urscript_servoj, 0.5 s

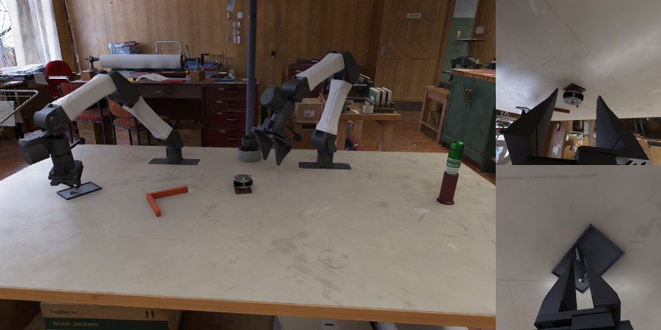R joints -31 43 71 74 97 -44, 363 -543 24, -18 -4 -98, -24 97 1, 19. L joints 50 -20 133 35 91 0, 236 97 82, 36 -39 -85, 76 65 2, 68. Camera 1361 104 476, -94 -8 -35, -8 100 0
servoj([-0.5441, 0.7457, 1.2330, 1.2959, 1.6940, -0.7763]) # right
rq_move(189) # right
servoj([0.8697, -0.3541, 2.3231, 0.6171, 1.5910, -0.0047]) # left
rq_move(24) # left

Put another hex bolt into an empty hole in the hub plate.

servoj([-0.5441, 0.7490, 1.2435, 1.2862, 1.6939, -0.7763]) # right
rq_move(194) # right
rq_move(22) # left
